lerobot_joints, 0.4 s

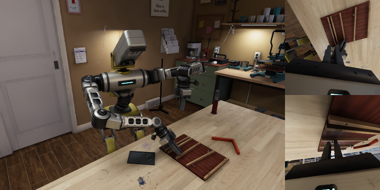R joints 72 3 -100 85 -143 49 -123, 476 160 39, 48 48 -73, -70 71 0, 11. L joints 115 55 -98 113 -72 96 -47, 387 223 258, 0 0 -100, 97 -26 0, 11. Torso joints 358. Base. Camera 1121 -346 679, -85 38 -36, 41 91 0
{"right_j1.pos": 72.1, "right_j2.pos": 2.9, "right_j3.pos": -99.7, "right_j4.pos": 84.9, "right_j5.pos": -143.2, "right_j6.pos": 49.3, "right_j7.pos": -122.7, "right_grip.pos": 10, "left_j1.pos": 115.3, "left_j2.pos": 55.4, "left_j3.pos": -97.9, "left_j4.pos": 113.2, "left_j5.pos": -71.8, "left_j6.pos": 96.3, "left_j7.pos": -47.1, "left_grip.pos": 10, "t1.pos": 357.7, "forward.pos": 0.0, "left.pos": 0.0, "turn_left.pos": 0.0}

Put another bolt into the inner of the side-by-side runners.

{"right_j1.pos": 74.3, "right_j2.pos": 5.1, "right_j3.pos": -96.9, "right_j4.pos": 88.5, "right_j5.pos": -139.1, "right_j6.pos": 51.7, "right_j7.pos": -121.3, "right_grip.pos": 10, "left_j1.pos": 115.3, "left_j2.pos": 55.4, "left_j3.pos": -97.9, "left_j4.pos": 113.2, "left_j5.pos": -71.8, "left_j6.pos": 96.3, "left_j7.pos": -47.0, "left_grip.pos": 10, "t1.pos": 357.7, "forward.pos": 0.1, "left.pos": 0.0, "turn_left.pos": 0.0}
